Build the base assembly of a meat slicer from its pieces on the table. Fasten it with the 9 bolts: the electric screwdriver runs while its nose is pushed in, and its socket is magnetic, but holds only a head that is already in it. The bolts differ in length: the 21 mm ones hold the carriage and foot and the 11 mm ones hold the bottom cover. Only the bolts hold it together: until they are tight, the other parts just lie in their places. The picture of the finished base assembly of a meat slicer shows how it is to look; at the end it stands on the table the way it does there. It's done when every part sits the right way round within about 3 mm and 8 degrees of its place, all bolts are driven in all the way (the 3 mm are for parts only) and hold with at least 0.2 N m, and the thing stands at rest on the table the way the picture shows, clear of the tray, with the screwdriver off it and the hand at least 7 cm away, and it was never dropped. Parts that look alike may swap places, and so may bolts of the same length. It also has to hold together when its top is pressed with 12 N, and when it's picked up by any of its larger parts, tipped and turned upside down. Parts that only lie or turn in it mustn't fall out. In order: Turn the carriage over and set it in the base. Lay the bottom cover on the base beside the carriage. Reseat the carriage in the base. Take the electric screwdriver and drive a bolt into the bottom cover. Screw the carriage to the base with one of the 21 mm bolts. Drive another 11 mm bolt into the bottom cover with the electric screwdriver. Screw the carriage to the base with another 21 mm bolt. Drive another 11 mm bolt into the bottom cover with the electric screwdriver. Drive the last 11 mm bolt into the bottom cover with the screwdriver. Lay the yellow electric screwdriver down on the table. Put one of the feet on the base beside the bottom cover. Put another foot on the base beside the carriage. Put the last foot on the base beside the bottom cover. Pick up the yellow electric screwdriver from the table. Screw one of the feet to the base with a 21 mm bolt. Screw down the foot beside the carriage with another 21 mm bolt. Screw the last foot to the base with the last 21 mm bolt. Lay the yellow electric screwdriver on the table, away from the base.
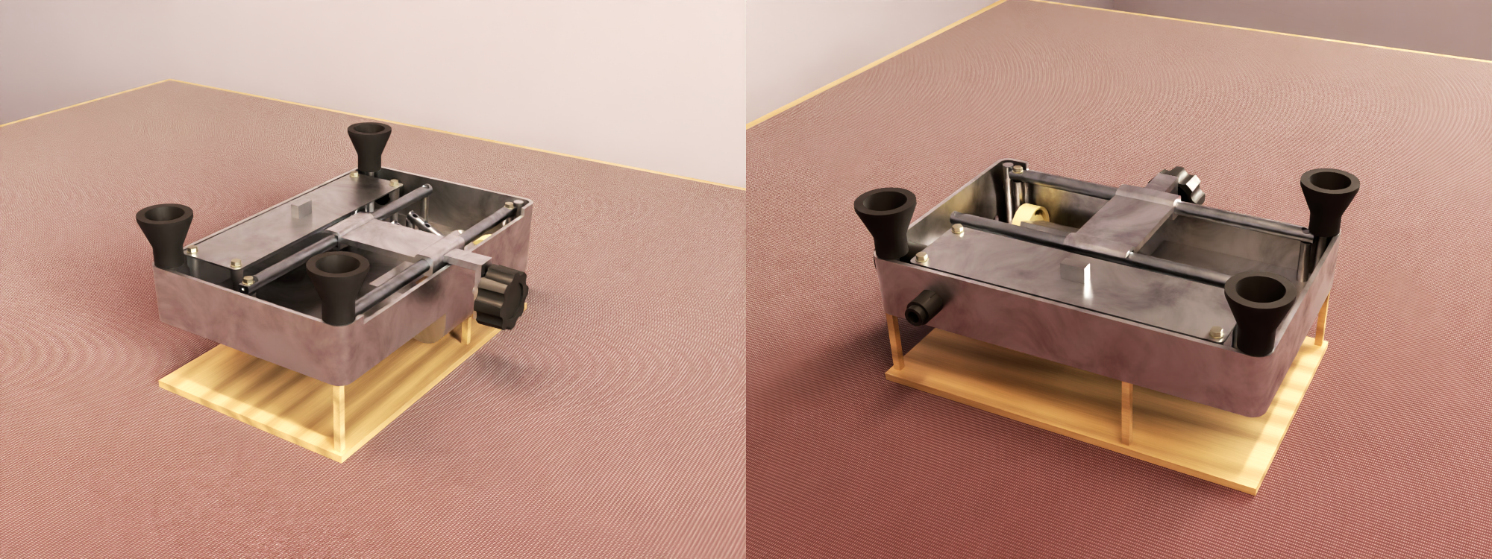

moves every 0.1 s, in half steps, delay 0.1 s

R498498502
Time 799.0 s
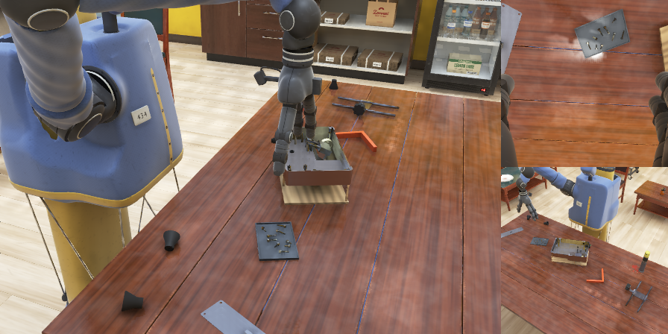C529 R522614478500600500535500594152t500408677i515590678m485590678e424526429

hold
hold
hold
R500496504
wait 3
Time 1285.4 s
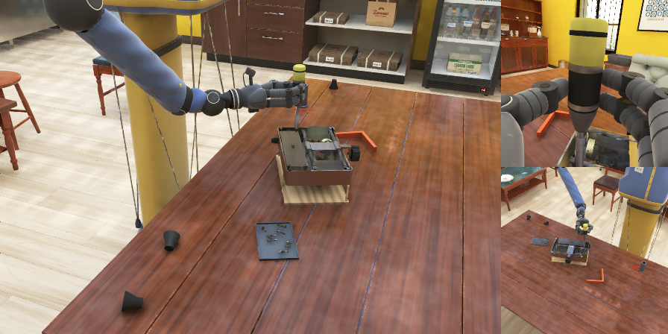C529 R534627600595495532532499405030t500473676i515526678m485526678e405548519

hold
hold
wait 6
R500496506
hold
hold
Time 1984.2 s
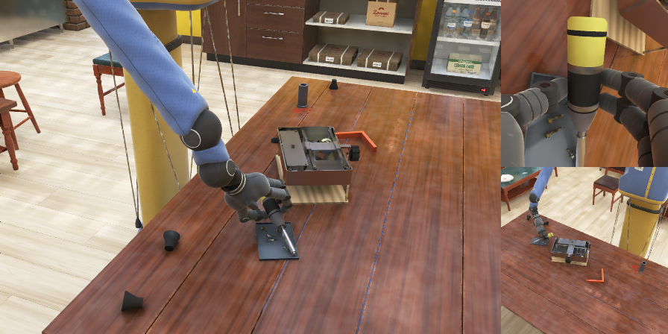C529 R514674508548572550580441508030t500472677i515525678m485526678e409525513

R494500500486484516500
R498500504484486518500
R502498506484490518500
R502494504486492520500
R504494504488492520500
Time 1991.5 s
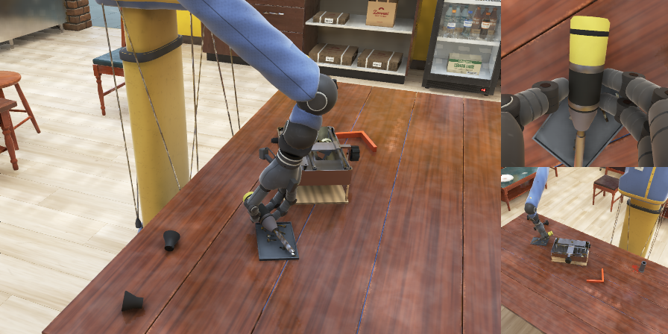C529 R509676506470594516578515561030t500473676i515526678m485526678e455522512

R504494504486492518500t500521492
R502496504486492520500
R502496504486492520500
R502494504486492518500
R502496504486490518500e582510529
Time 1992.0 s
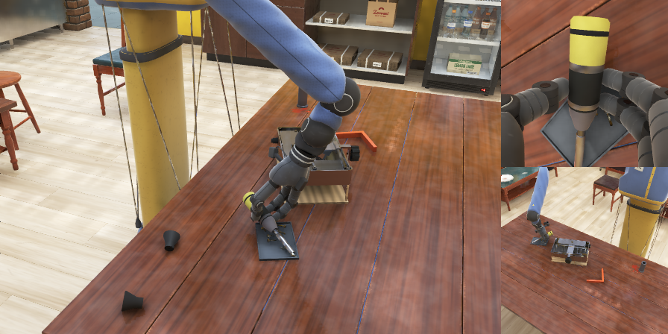C529 R509676506454589502570535563031t500473676i515527678m485526678e470525515

R502496504486492518500e584504529
hold
hold
hold
hold
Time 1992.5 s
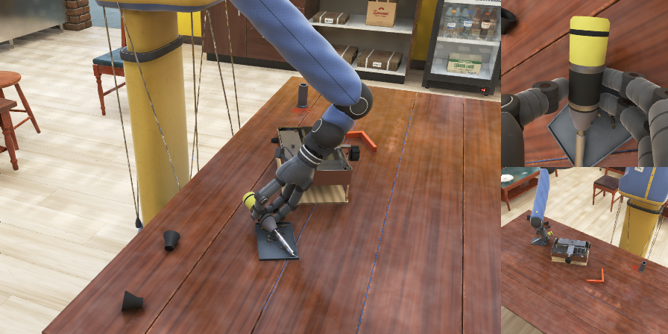C529 R509676506445583493562547563031t500473676i515527678m485526678e482525519

hold
hold
R500494504500498500500
R500494502
hold
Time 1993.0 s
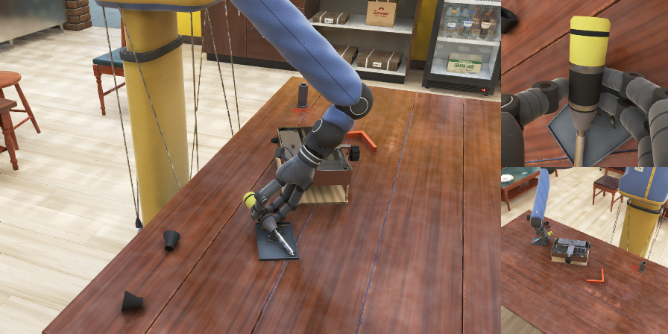C529 R509676506444583493562547563031t500473676i515527678m485526678e483525520

hold
hold
hold
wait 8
R496494500500494500500
R484496492500484500500
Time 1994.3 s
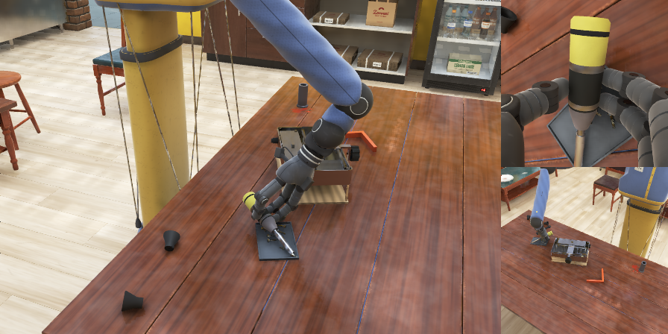C529 R509676506444583493562547563031t500473676i515527678m485526678e483525520

R476496486500474500500
R472494482500468500500
R474492484504474496500e476484488
R482492492514492488500
R492492498522506480500
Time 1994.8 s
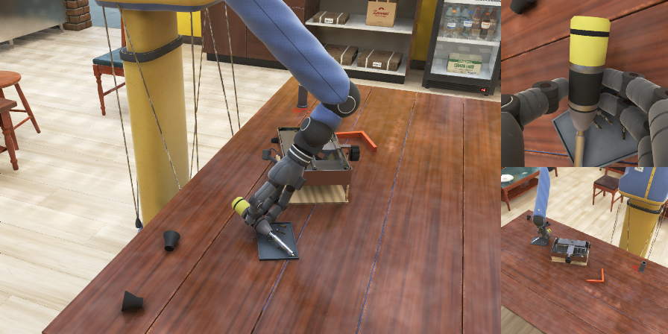C529 R503676501448583482548546575031t500473676i515527678m485526678e478522517

R494492498526512476500m500483494
R496490498526514476500
R496490498528514476500
R496492498528512476500
R496494498528512476500
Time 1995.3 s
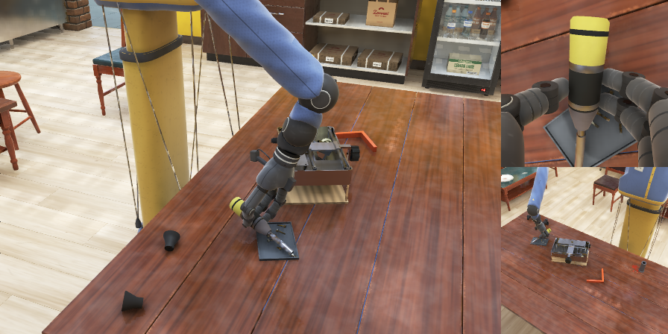C529 R503676501465594506561518577031t500473676i515527678m485526678e457517511

R496494498528514476500
R494494496528514476500
R494494498524512478500
R498494500
R504494500
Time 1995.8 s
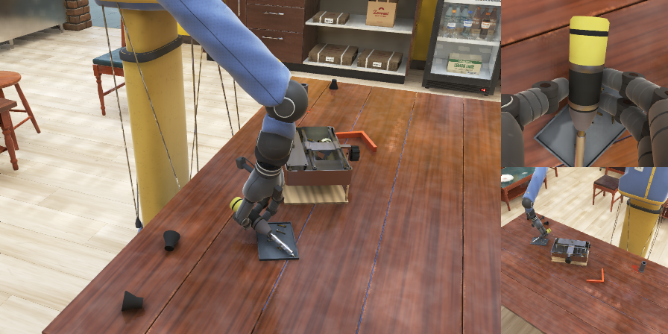C529 R502676500487594531569486571031t500473676i515526678m485526678e441518509

hold
R502496500498500502500
R502496502492496506500e532500502
R500494504486492512500
R502492506482492514500
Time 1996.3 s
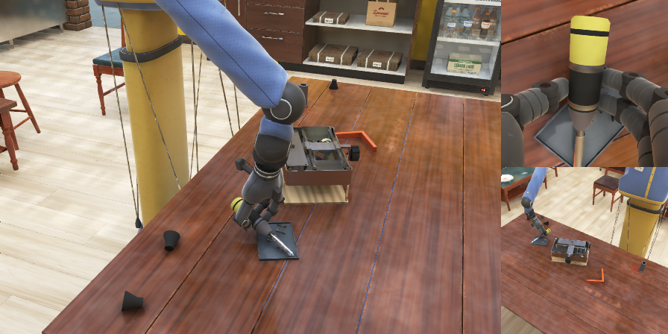C529 R503676500486594531569487571030t500473676i515526678m485526678e442517509

R504494506482492514500
R504496506482492516500
R504496506482492516500
R502494504482492516500
R502494504482492514500m500484495
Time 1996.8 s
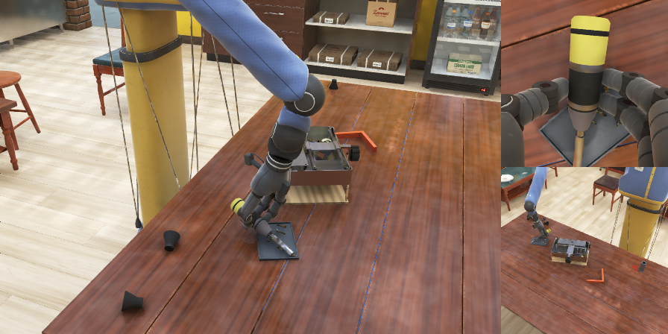C529 R503676500472595514565507576030t500473676i515527678m485526678e452517510

R502496506482492514500
R502496506482490516500
R502496506482490516500
R502496508484492516500
R502494508484492516500
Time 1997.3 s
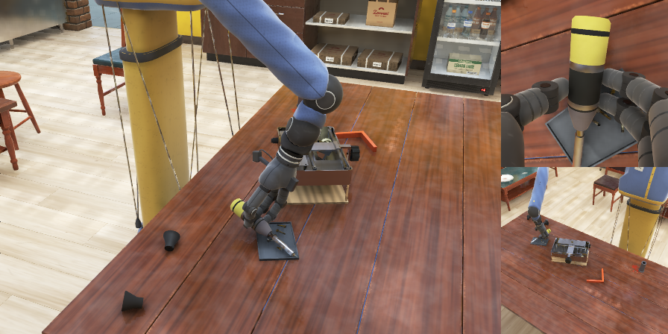C529 R503676500459591497557528578030t500473676i515527678m485526678e463519513

R502494506482492516500e568516521
R502496506482492516500
R502496506482492516500
R502496506482490514500
R500496506482490514500
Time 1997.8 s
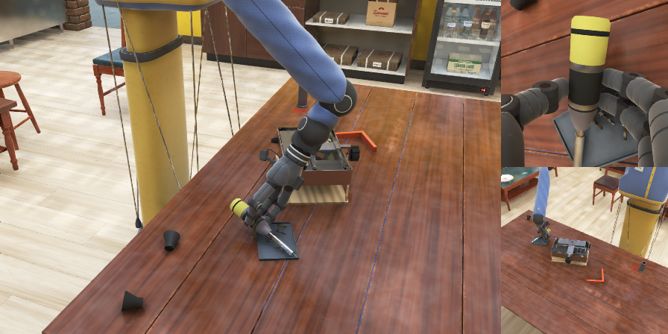C529 R503676501448583481547547575030t500473676i515527678m485526678e478522517

R498498506482492516500i500482494
R500498504484494514500
hold
hold
hold
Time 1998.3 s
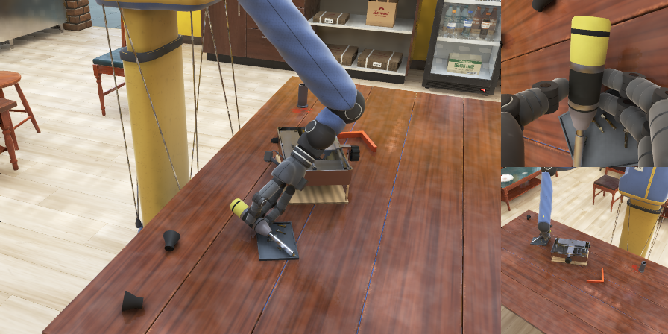C529 R503676501441574468536560571031t500473676i515527678m485526678e489527523

hold
hold
hold
hold
R500494504500498500500
hold
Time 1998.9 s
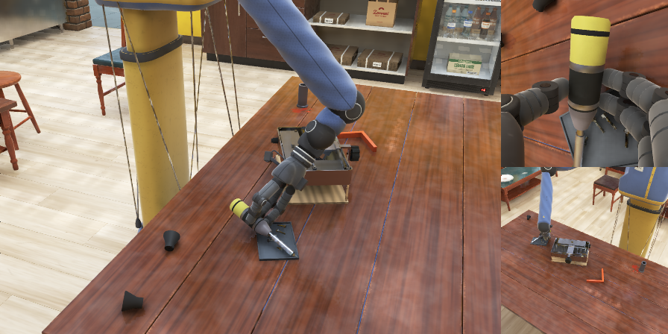C529 R503676501441574467536561571031t500473676i515527678m485526678e490527523

hold
hold
hold
hold
hold
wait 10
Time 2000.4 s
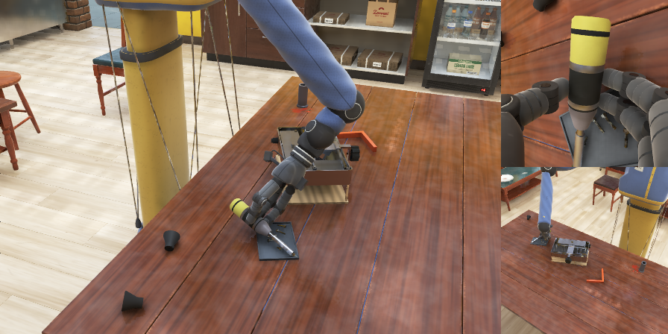C529 R503676501441574467536561571031t500473676i515527678m485526678e489527523

hold
hold
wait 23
R496490504
R494484508
R498480512500504502500
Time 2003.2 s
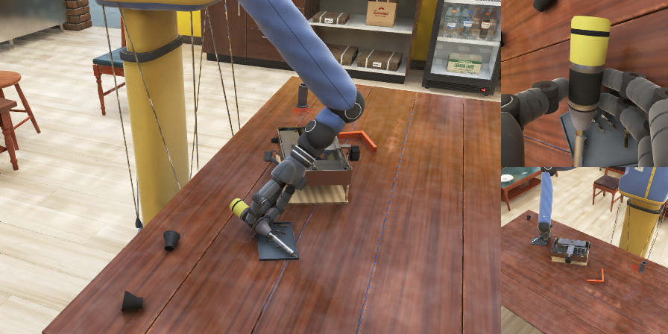C529 R503676501441574467536561571031t500473676i515527678m485526678e489526523

R506480514500512502500
R516482516502520502500
R524484520502528502500e536508520
R528482520502532502500e552504526
R530480520504534504500e554502528
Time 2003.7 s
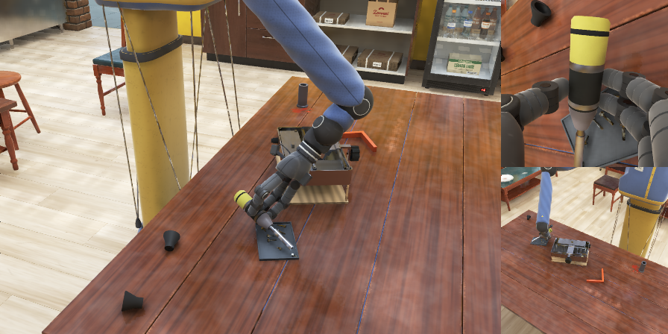C529 R506673505436573476544560566031t500473676i515527678m485526678e492526524

R526482518504532502500e550504528
R522484516502526502500e542504526
R516486512502520502500e536506522
R510492510502516502500
R506490504500510500500
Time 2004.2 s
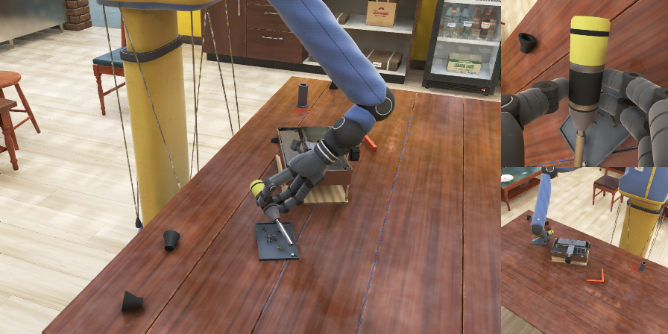C529 R513670509431572496559560554031t500473676i515527678m485526678e503525529

R502494504e514508512
hold
hold
hold
hold
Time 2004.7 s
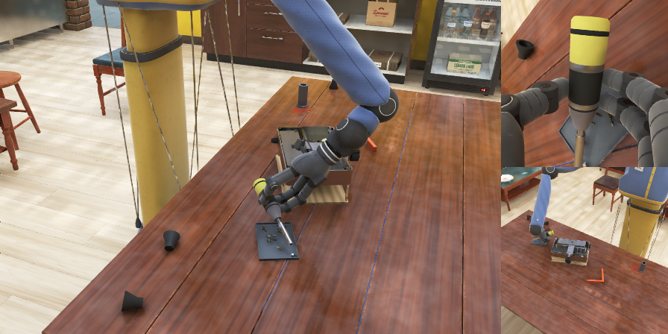C529 R514669510431572499561560552031t500473676i515527678m485526678e504525530

hold
hold
hold
hold
hold
hold
hold
hold
hold
hold
hold
hold
hold
hold
Rt500520493
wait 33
R494486498504498498500
R488474492510494492500
R482462486516490486500
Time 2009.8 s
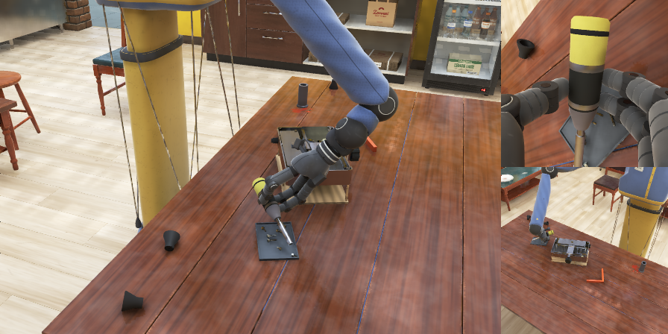C529 R513668509431573500561558554031t500473676i515527678m485526678e503524529

R478456484520486484500
R476460480524484482500
R476470478526484480500
R476478476526484480500
R476482476526484478500
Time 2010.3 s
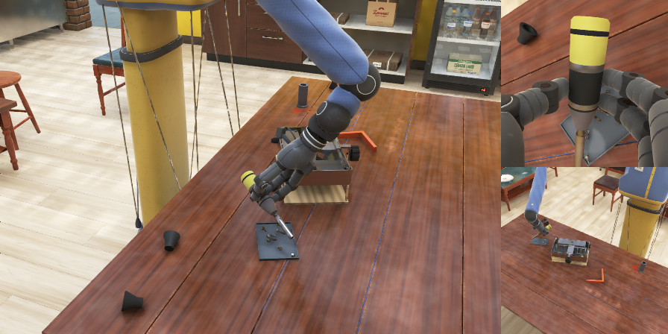C529 R508660504444583507560534572031t500473676i515527678m485526678e484511518

R478488476524484478500
R476494478524484480500e448490484
R476498480526482480500
R478502478526482478500e446518488
R476508476524484480500
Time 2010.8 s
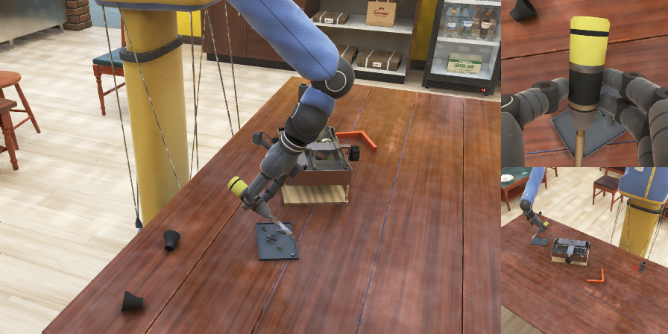C529 R502660497459589520551504586031t500473676i515527678m485526678e465506512

R474516476522486482500e470532496
R480520480520486482500e478540498
R482522484518488484500
R486518490514492488500
R488516494510494492500
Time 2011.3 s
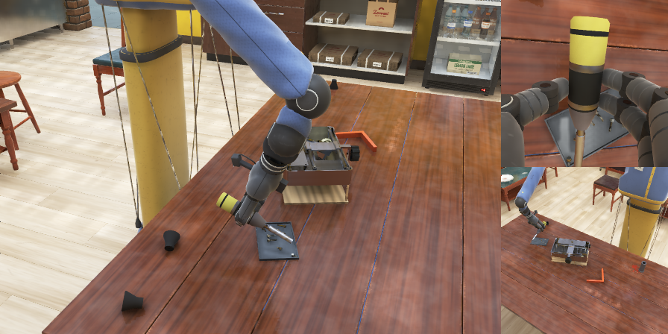C529 R497666492470590533538479590031t500473676i515526678m485526678e455513510

R494506496506496494500
R496500500
hold
hold
hold
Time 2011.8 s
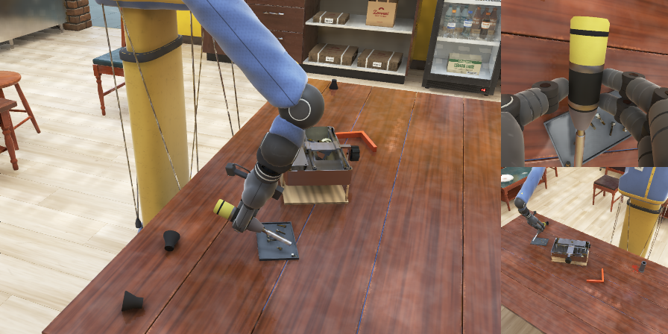C529 R496668491472589536535475590031t500473676i515526678m485526678e455515510

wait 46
R498496502
R496502496500502500500
R494510490500504500500
R496510492500504500500
R498508496
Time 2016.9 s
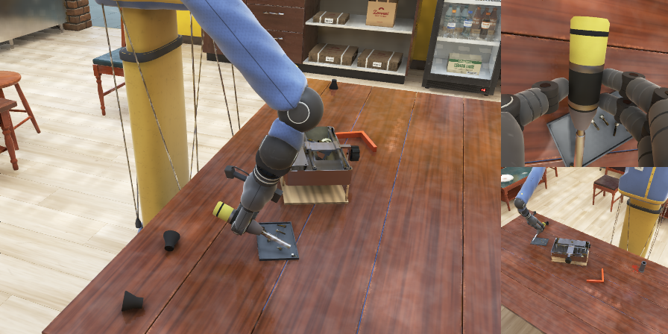C529 R495670489473589536537475590031t500473676i515526678m485526678e455517511

R500508500498502500500
R500506502
R500500502
hold
hold
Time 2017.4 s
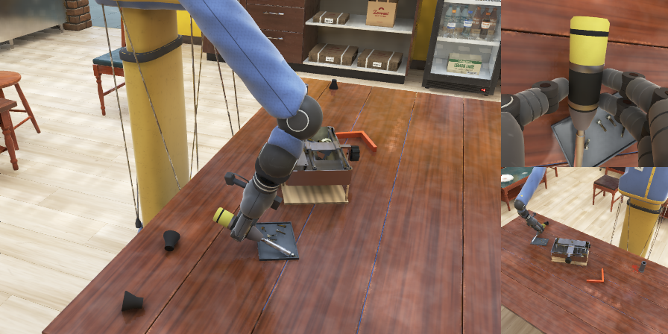C529 R495673488473589536538475589031t500473676i515526678m485526678e457519511

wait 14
R500494502
R502494502
R504494502
R504494502
R504494504500502500500
